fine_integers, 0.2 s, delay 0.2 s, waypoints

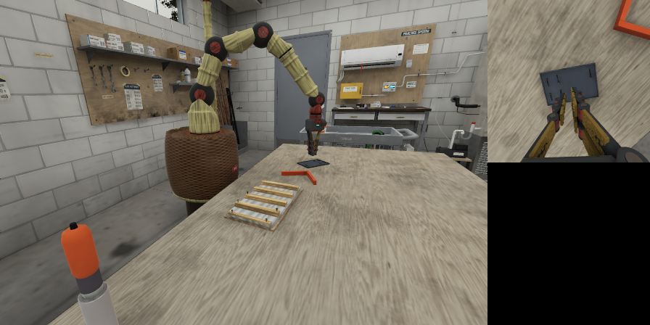R 561 261 826, 0 -1 -100, -77 -64 1, 11. Base. Camera 716 -966 1141, -41 86 -29, 91 42 -3
56069,26135,82637,28369,-13211,4,1078,0,0,0

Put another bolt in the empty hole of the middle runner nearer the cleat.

56895,28172,80285,28620,-12887,-70,1053,0,2,6
